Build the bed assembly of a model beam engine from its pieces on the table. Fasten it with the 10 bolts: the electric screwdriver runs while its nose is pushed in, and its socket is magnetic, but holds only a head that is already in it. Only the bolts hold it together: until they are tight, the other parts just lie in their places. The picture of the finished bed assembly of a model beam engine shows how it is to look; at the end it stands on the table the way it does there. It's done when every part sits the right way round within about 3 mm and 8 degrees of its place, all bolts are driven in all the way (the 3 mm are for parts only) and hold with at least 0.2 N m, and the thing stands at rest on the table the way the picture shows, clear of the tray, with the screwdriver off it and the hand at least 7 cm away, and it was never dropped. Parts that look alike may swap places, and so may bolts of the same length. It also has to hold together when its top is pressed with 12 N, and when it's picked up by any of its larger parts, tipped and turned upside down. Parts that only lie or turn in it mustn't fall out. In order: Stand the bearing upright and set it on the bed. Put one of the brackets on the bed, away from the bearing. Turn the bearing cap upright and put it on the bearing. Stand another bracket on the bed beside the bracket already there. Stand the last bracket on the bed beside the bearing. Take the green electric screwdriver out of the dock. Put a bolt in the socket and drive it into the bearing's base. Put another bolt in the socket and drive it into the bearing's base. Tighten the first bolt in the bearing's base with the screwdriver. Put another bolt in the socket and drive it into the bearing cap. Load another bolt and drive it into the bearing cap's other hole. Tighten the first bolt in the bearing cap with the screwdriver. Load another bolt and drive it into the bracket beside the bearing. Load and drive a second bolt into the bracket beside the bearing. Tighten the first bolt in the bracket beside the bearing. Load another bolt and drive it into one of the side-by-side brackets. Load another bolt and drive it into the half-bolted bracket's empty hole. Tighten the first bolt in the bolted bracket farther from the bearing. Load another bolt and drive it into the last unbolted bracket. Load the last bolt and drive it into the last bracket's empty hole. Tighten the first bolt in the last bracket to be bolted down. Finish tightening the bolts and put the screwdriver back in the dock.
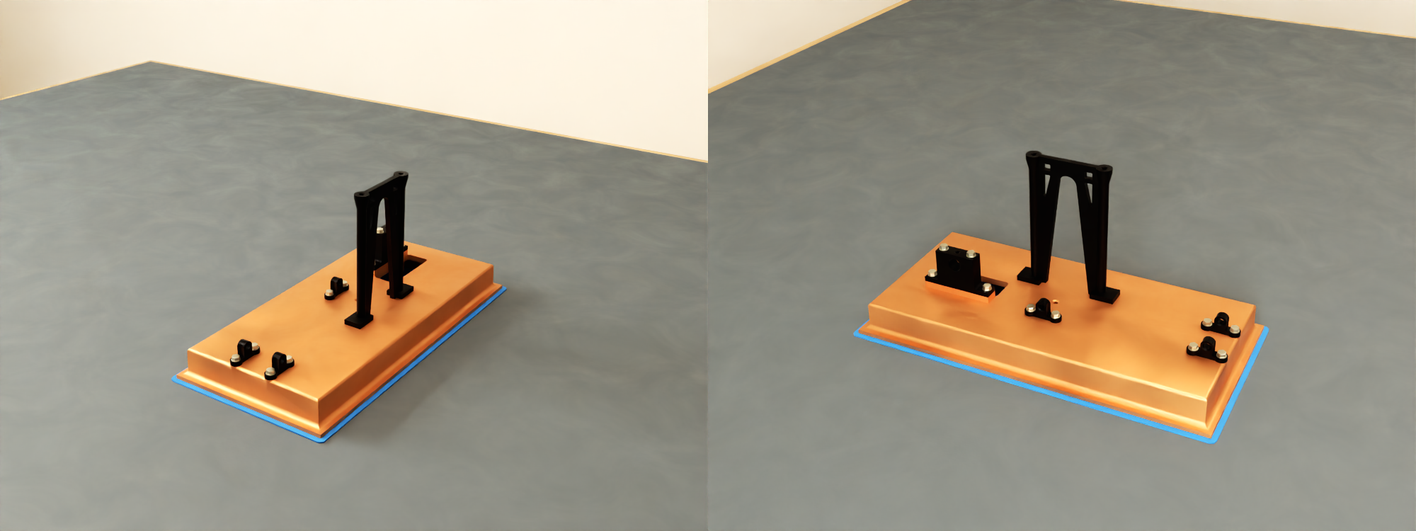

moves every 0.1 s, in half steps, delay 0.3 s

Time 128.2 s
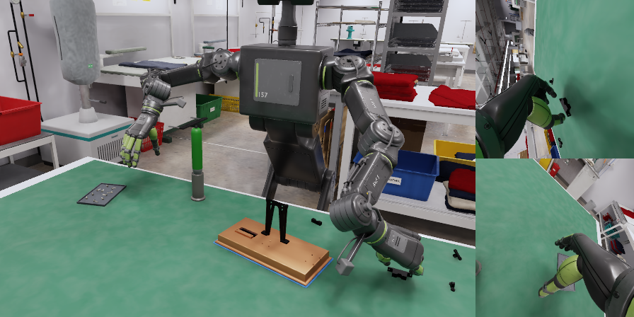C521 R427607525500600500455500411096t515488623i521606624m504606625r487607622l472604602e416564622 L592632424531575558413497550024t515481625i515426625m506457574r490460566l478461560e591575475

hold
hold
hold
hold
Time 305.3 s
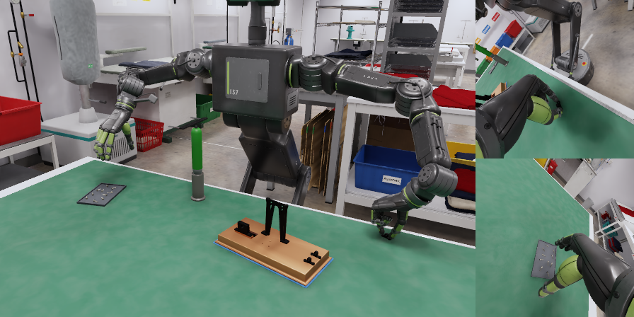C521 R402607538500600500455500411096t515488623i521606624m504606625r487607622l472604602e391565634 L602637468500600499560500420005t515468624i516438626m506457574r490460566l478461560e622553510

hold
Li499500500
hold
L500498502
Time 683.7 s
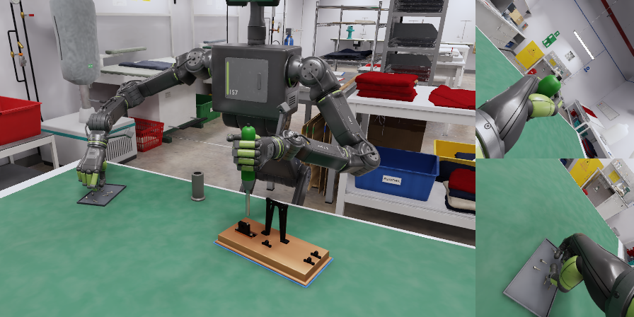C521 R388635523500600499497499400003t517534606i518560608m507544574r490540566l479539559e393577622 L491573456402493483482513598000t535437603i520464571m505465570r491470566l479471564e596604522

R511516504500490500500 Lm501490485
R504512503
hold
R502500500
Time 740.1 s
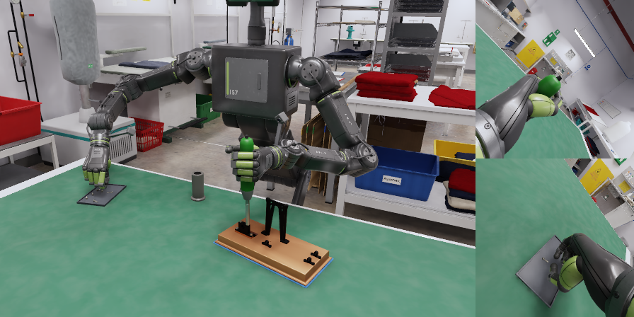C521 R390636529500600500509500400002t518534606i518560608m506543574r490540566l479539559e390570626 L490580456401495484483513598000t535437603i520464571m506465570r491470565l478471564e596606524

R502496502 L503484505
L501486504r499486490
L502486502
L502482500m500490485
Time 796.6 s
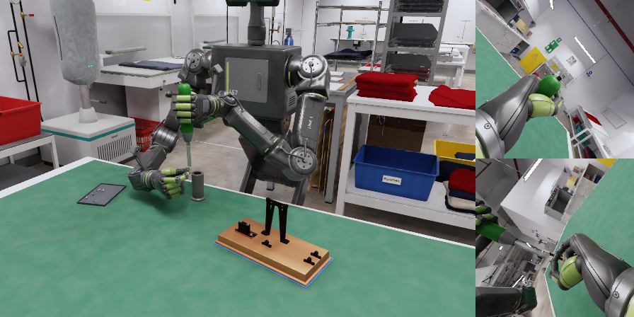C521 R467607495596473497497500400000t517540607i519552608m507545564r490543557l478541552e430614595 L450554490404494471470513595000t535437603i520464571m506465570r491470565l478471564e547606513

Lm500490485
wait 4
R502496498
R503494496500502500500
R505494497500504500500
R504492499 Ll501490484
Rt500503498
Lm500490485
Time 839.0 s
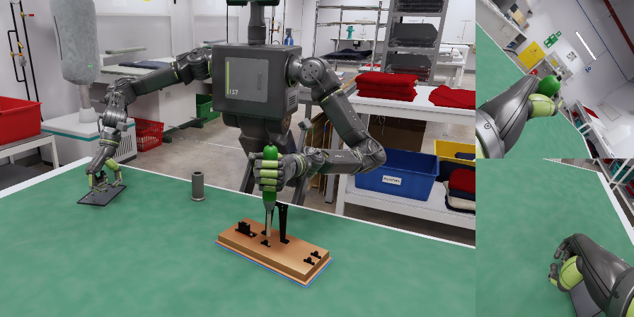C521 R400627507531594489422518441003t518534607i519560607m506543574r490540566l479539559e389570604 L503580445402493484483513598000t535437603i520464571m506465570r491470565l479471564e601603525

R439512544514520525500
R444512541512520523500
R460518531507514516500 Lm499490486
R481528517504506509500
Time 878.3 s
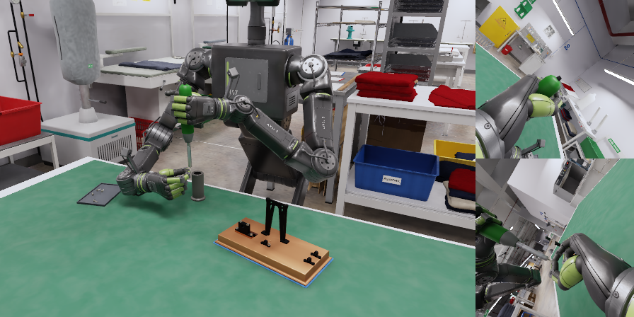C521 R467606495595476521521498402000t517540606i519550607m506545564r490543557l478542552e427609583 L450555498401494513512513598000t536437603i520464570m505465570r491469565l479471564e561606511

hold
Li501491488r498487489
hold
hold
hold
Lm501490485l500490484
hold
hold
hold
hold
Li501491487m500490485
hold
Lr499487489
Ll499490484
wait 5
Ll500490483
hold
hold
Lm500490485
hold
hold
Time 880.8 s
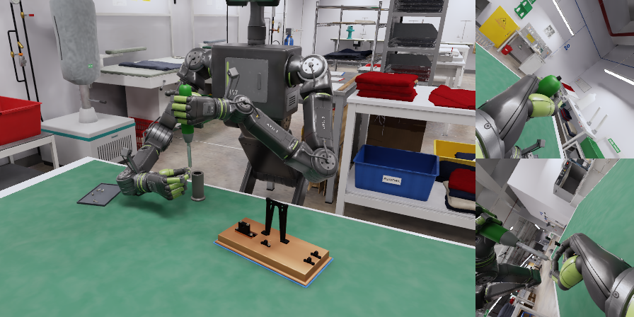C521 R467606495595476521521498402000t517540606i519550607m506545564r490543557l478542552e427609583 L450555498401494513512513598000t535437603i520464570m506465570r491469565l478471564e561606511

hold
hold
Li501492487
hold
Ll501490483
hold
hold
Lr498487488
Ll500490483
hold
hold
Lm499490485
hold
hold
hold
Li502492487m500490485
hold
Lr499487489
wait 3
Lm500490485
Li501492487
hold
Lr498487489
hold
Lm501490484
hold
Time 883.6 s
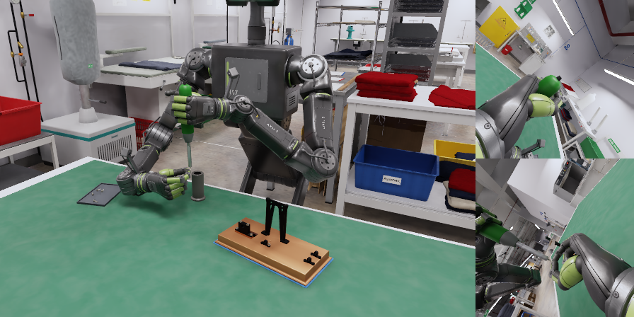C521 R467606495595476521521498402000t517540606i519550607m506545564r490543557l478542552e427609583 L450555498401494513512513598000t536437603i520464570m506465570r491469565l478471564e561606511

Ll499490484
hold
hold
hold
hold
Lm500490485
Ll500490483
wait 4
Li501491487
Lr499487489
hold
Ll501490483
hold
hold
Lm500490484
hold
hold
hold
Rt501500499i500501500m500500502r500499502l501499502
Rt500495500i499507501m500499508r500498507l501499503 Ll500490483
Rt500493501i499510501m500499506r500498505l500499505
Ri499509501l500499503 Lm499490485
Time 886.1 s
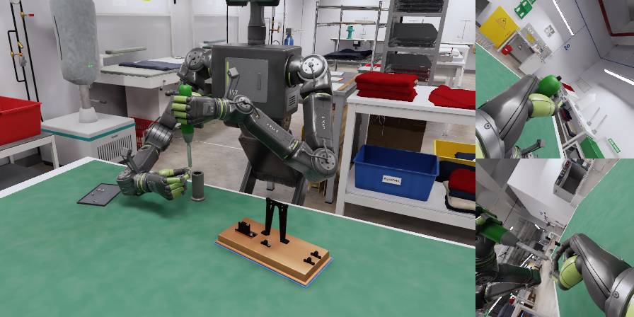C521 R467606495595476521521498402000t517540606i519551607m506545564r490542557l478542552e427609583 L450555498401494513512513598000t536437603i520464570m506465570r491469565l479471564e561606511

Rm500500502r500500502
Rm500500502l500500502
Rm500500502r500500502l500500502
R496502499m500500502r500500502
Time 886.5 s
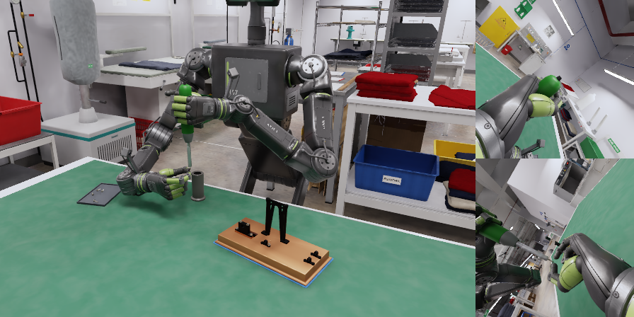C521 R467606495595476521521498402004t517533607i518561608m506544570r490540562l478540556e427609583 L450555498401494513512513598000t536437603i520464570m505465570r491469565l479471564e561606511

R483510495m500500502r500500502 Lm500490484
R476516485501500506500m500500502r500500502l501499501
R479518470503504519500e483476470
R488516457503508527500m500500501 L504498499r498487488
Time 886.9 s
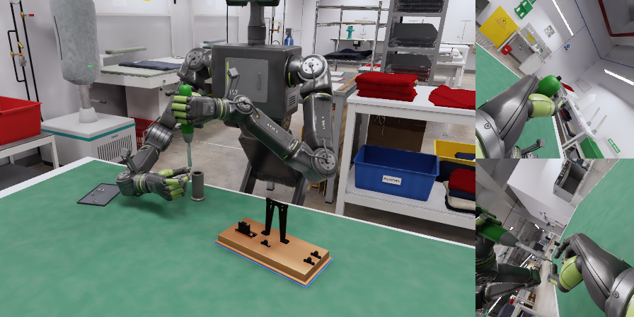C521 R467607495595476521521498402004t517533607i518561608m506543572r490540565l478540558e427608582 L450555498401493513512513598000t536437603i520464570m505465570r491469565l479471564e561606511

R494514452504508531500 L516500489500498498500e521490487
R501512451504508533500 L533506474500496498500
R505510452504510533500 L552514459498492498500m500490485l499490484
R505510452504510531500 L564522449498490498500
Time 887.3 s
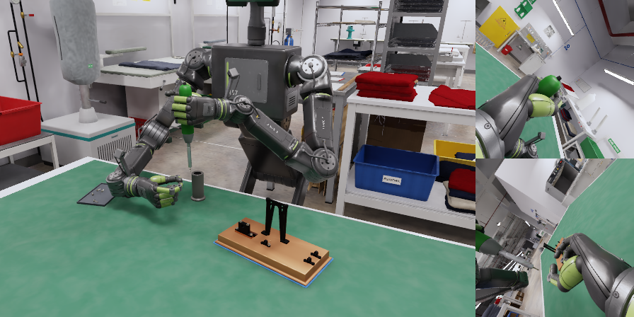C521 R462612487598490517518503402004t517533607i518561608m506543574r490540566l479539559e424604576 L450555498401494513512512598000t536437603i520464570m505465570r491470565l479471564e562606511

R503508452502510533500 L568524441500490498500e576490508
R502508454502510533500 L566524439500490500500m501490484
R502508458503508529500 L564524440498490500500e565488512
R500506465504506525500 L561524442498488498500r499487489l500490484
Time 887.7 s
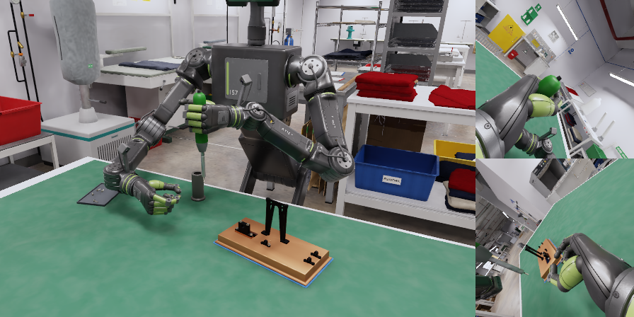C521 R463616474598517510508510401004t517533607i518561608m506543574r490540566l479539559e422597568 L463560485400494506505512599000t536437603i520464570m505465570r491470565l478471564e578604511

R500504476503506519500 L561522442500488498500
R501502484502504513500 L561522444500488498500
R501500494501502506500 L561524442500488498500e542488516
L562526440500490500500
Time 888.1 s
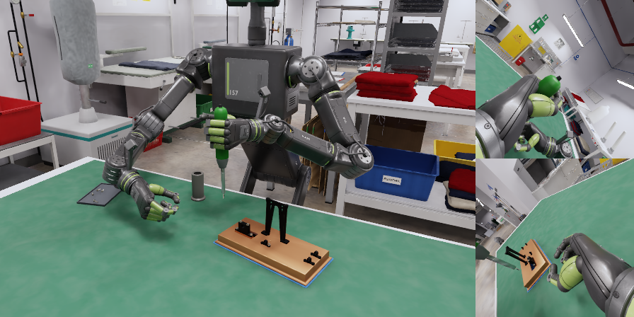C521 R462619466594533506502514401004t517533607i518561608m506543574r490540566l479539559e422592563 L476566472400494499498513599000t536437603i520464570m506465570r491470565l478471564e588603514

L561526442500490500500
L559526446500488498500m500490485
L551528452498490498500l501490483
L539530464498492498500
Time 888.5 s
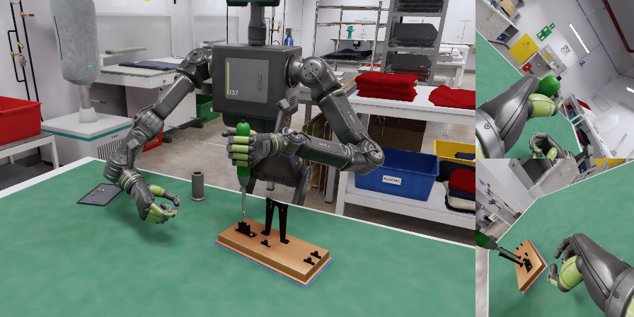C521 R463620465593537505500515401004t517533607i518561608m506543574r490540566l479539559e422591562 L491573457401494490489512599000t536437603i520464570m506465570r491469565l478471564e599602520

L522530482r498487489
L505524497
L497512504
hold
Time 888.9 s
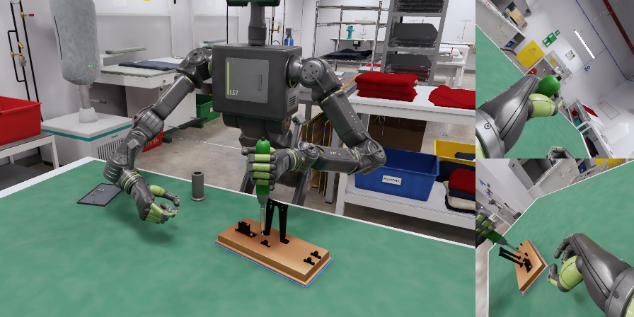C521 R463620465593537505500515401004t517533607i518561608m506543574r490540566l479539559e422591562 L500579448401494484483513598000t536437603i520464570m506465570r491469565l479471564e601603524

hold
L500496502
Ll500490483
hold
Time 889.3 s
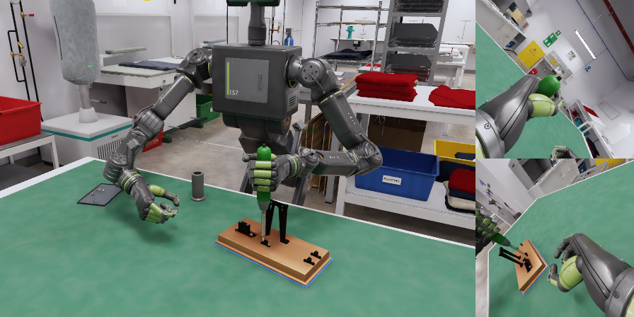C521 R463619465593537505500514401004t517533607i518561608m506543574r490540566l479539559e422591562 L500582448401494484483513598000t536437603i520464570m506465570r491469565l479471564e599605526

hold
Lm500490484
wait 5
Lr499487489l500490484
Lm499490485
hold
hold
hold
hold
Lm500490484
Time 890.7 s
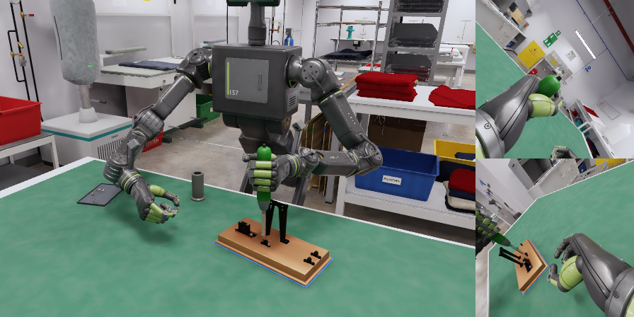C521 R463619465593537505500514401004t517533607i518561608m506543574r490540566l479539559e422591562 L500582448401494484483513598000t536437603i520464570m505465570r491469565l479471564e599605526

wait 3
Ll499490484
hold
L497500504m501490485
L495504503
hold
hold
L499496504l500490483
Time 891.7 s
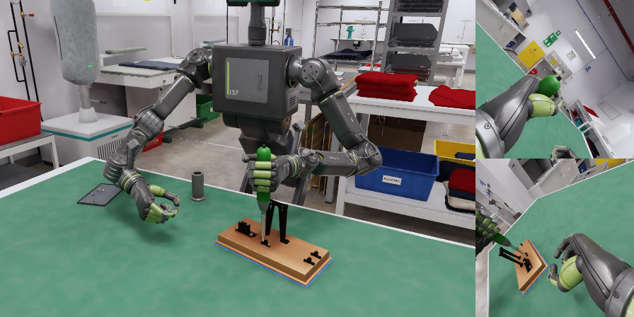C521 R463619465593537505500514401004t517533607i518561608m506543574r490540566l479539559e422591562 L500582448401494484483513598000t536437603i520464570m506465570r491469565l478471564e599605526

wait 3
Lm500490484
hold
hold
Ll501490483
Lr498487488
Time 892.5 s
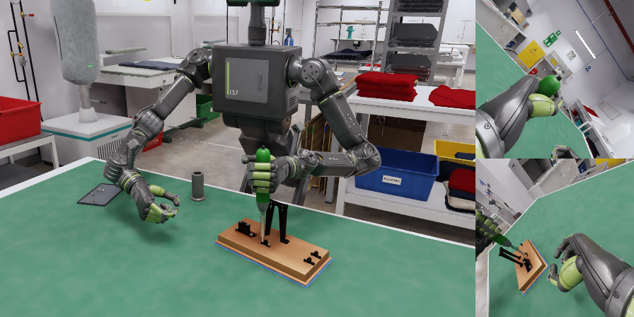C521 R463619465593537505500515401004t517533607i518561608m506543574r490540566l479539559e422591562 L499583448401494484483513598000t536437603i520464570m506465570r491469565l478471564e599606527

Li501492487
hold
hold
Lm500490485
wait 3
L500496502
L500498502l500490484
L500500502r499487489
L500502502
hold
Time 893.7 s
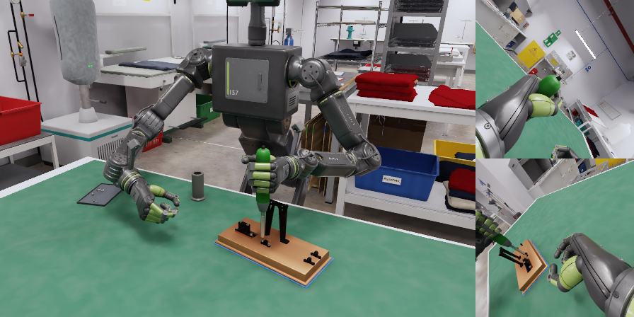C521 R463619465593537505500515401004t517533607i518561608m506543574r490540566l479539559e422591562 L499583448401494484483513598000t536437603i520464570m506465570r491470565l479471564e599606527

Lr498487489
hold
Lm499490484
L499498504
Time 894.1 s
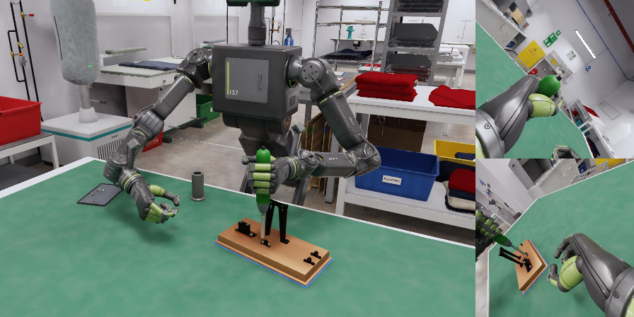C521 R463619465593537505500514401004t517533607i518561608m506543574r490540566l479539559e422591562 L499583448401494484483513598000t536437603i520464570m506465570r491469565l479471564e599606527

L499494504
L500492502
L500490502
L499490504500500500500m500490484
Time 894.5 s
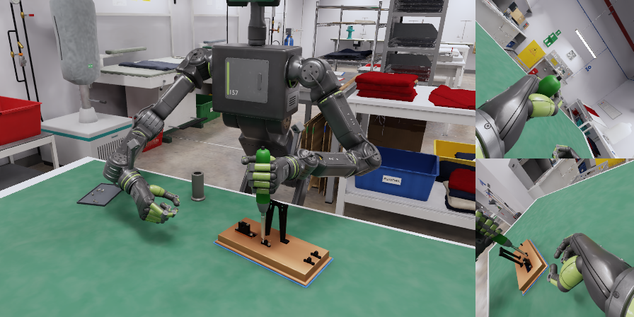C521 R463620465593537505500514401004t517533607i518561608m506543574r490540566l479539559e422591562 L499583448401495484483513598000t536437603i520464570m505465570r491469565l479471564e599606527

hold
hold
L500496502r499487489
hold
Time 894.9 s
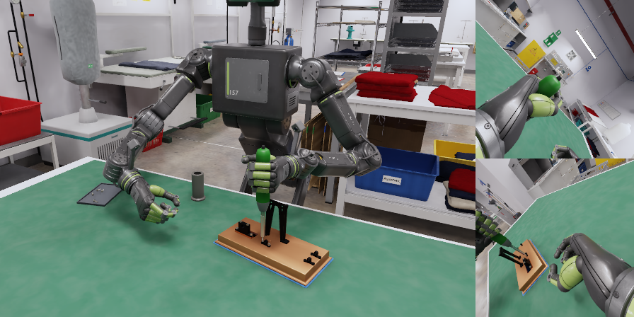C521 R463619465593537505500514401004t517533607i518561608m506543574r490540566l479539559e422591562 L500583448401494484483513598000t536437603i520464570m505465570r491469565l479471564e599606526

Lm500490485
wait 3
Lm501490484
Ll499490484
hold
hold
Ll500490484
hold
hold
Lm500490485
hold
hold
Lr498487489
L499498504
L501500504
L500502502
L500502502
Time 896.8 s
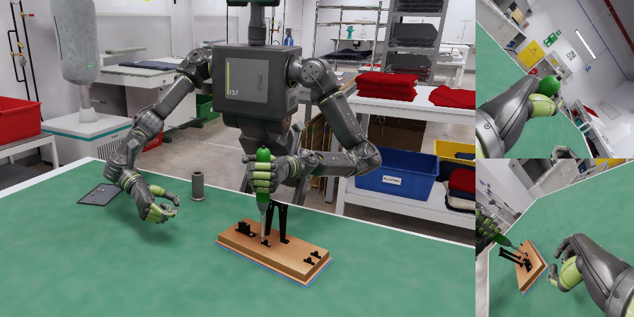C521 R463619465593537505500515401004t517533607i518561608m506543574r490540566l479539559e422591562 L499583448401494484483513598000t536437603i520464570m506465570r491469565l478471564e599606526

hold
hold
Ll501490484
hold
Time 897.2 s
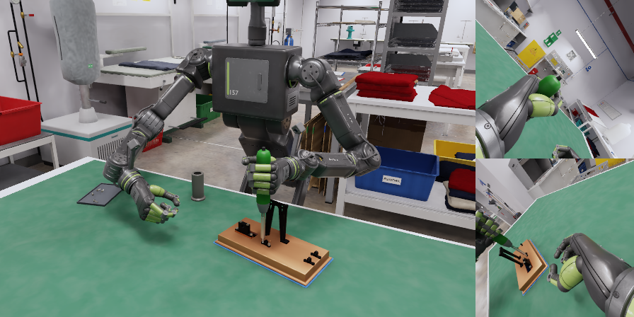C521 R463619465593537505500515401004t517533607i518561608m506543574r490540566l479539559e422591562 L500584447402494484483513598000t536437603i520464570m506465570r491469565l478471564e599606527

hold
Lm500490484
hold
hold
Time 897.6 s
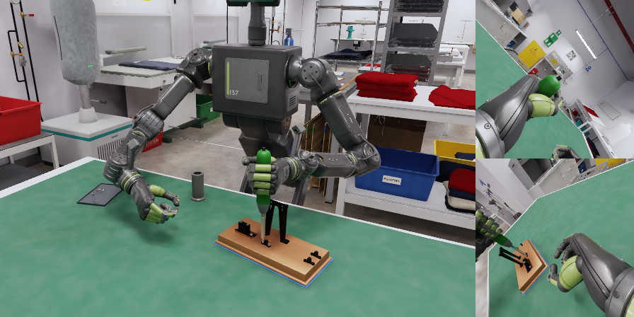C521 R463619465593537505500515401004t517533607i518561608m506543574r490540566l479539559e422591562 L500584447402494484483513598000t536437603i520464570m506465570r491469565l479471564e599606527

hold
Li502491487
Lr499487489
hold
hold
Ll500490484
Li501491487
Lm499490485
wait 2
L498500502
L498502502
L497502504m500490484
hold
L500500502
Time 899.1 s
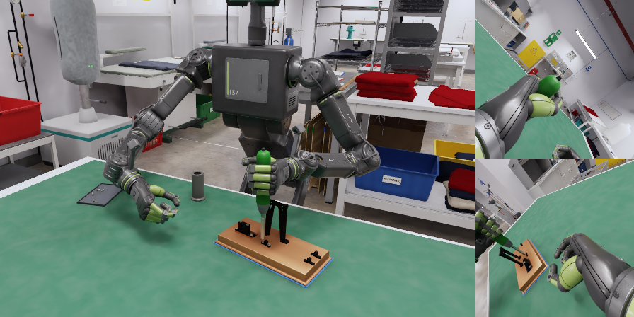C521 R463619465593537505500514401004t517533607i518561608m506543574r490540566l479539559e422591562 L500584447402494484483513598000t536437603i520464570m505465570r491469565l479471564e598606527

L500500502l499490484
L500500502
L498500502
Lm500490485
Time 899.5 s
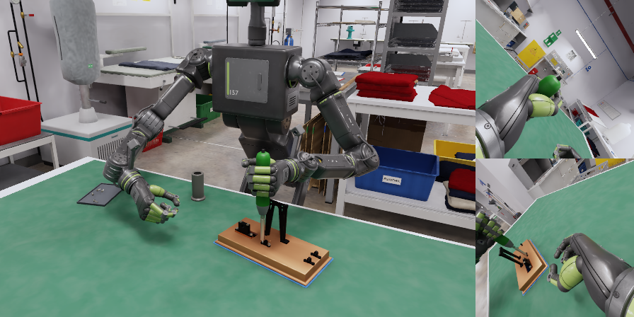C521 R463619465593537505500514401004t517533607i518561608m506543574r490540566l479539559e422591562 L499585447401494484483513598000t536437603i520464570m505465570r491469565l479471564e598607528

Lr498487488l500490484
hold
Lm501490484
hold
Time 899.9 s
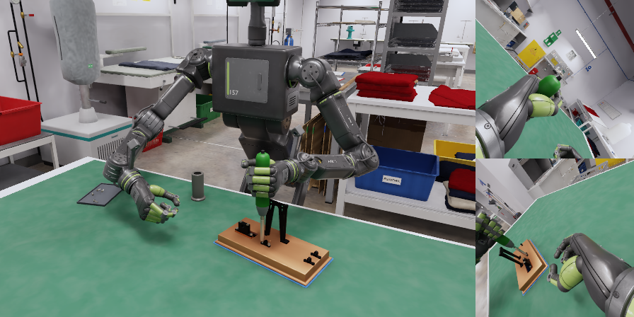C521 R463619465593537505500514401004t517533607i518561608m506543574r490540566l479539559e422591562 L499586447401494484483513598000t536437603i520464570m505465570r491469565l478471564e598607528

hold
hold
L501496504
L501494504
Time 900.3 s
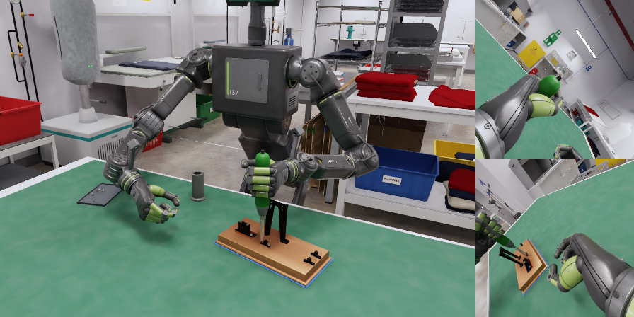C521 R463619465593537505500514401004t517533607i518561608m506543574r490540566l479539559e422591562 L499586447401494484483513598000t536437603i520464570m506465570r491470565l478471564e598607528

L502492502m500490485r499487489
hold
L499496504l501490483
L499500504
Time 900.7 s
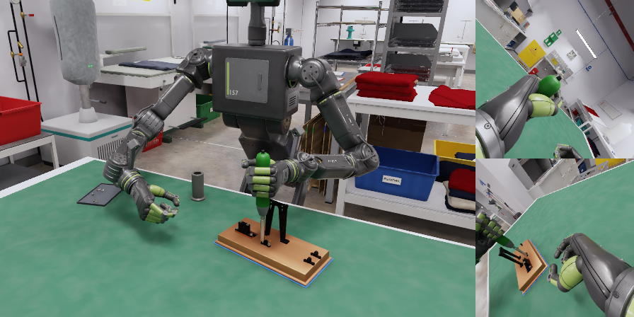C521 R463619465593537505500515401004t517533607i518561608m506543574r490540566l479539559e422591562 L500585447402494484483512598000t536437603i520464570m506465570r491470565l478471564e598607528

hold
hold
Lr498487489
hold
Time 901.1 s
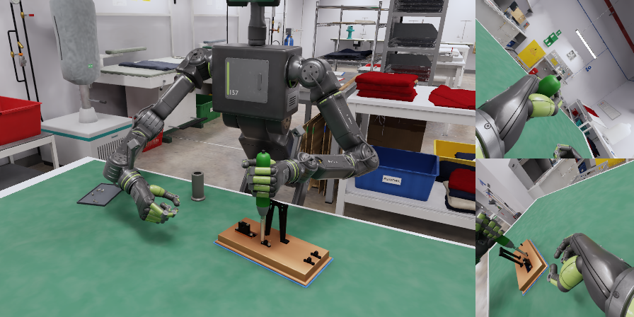C521 R463619465593537505500514401004t517533607i518561608m506543574r490540566l479539559e422591562 L500586447401494484483513598000t536437603i520464570m506465570r491469565l479471564e598607528

Li501491488
hold
Ll500490484
hold
L500496502m499491484
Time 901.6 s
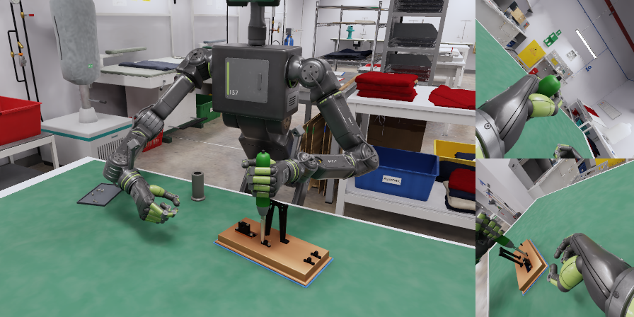C521 R463619465593537505500514401004t517533607i518561608m506543574r490540566l479539559e422591562 L499586447401494484483513598000t536437603i520464570m506465570r491469565l479471564e598607528

L500494502
hold
Li501491487
L499496504
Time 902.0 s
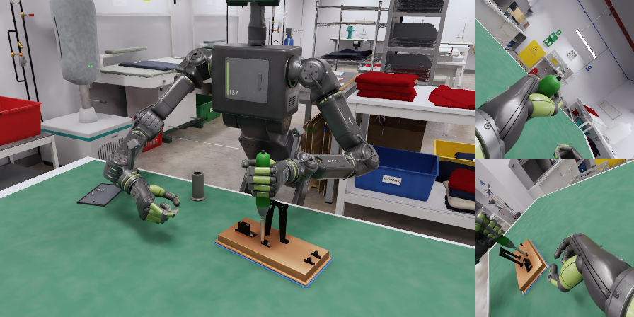C521 R463619465593537505500514401004t517533607i518561608m506543574r490540566l479539559e422591562 L499586447401494484483513598000t536437603i520464570m505465570r491469565l479471564e598607528

L499500504
Lm500490484
hold
hold
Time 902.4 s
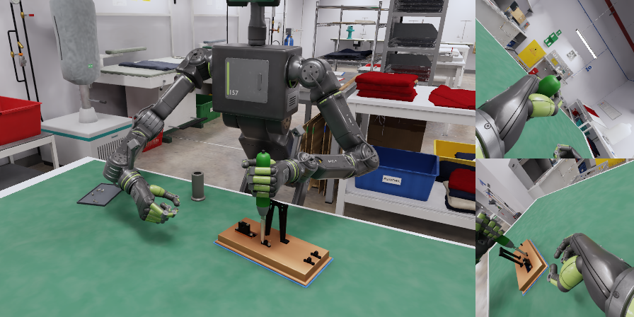C521 R463619465593537505500514401004t517533607i518561608m506543574r490540566l479539559e422591562 L500585447402494484483513598000t536437603i520464570m505465570r491469565l479471564e598607528

hold
hold
Lm501490485l499490484
hold
L500498502
L500494500
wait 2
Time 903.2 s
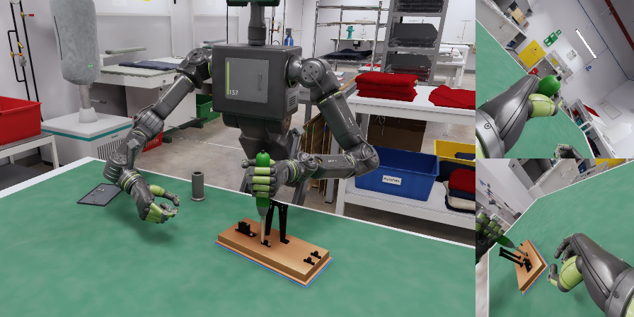C521 R463619465593537505500514401004t517533607i518561608m506543574r490540566l479539559e422591562 L499586447401495484483513598000t536437603i520464570m506465570r491469565l478471564e598607528

L499496504r499487488l500490484
L499498504m500491484
L499500504
hold
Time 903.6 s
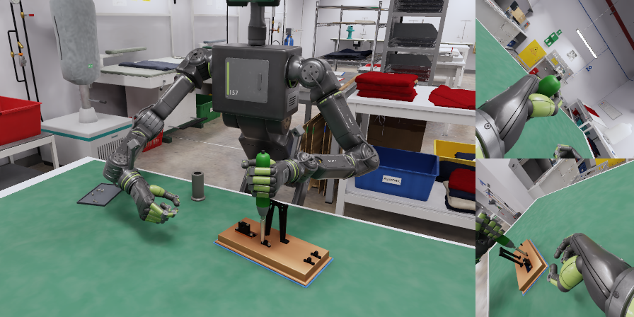C521 R463619465593537505500514401004t517533607i518561608m506543574r490540566l479539559e422591562 L499586447402494484483512598000t536437603i520464570m506465570r491469565l478471564e598607528

hold
Ll500490483
hold
hold
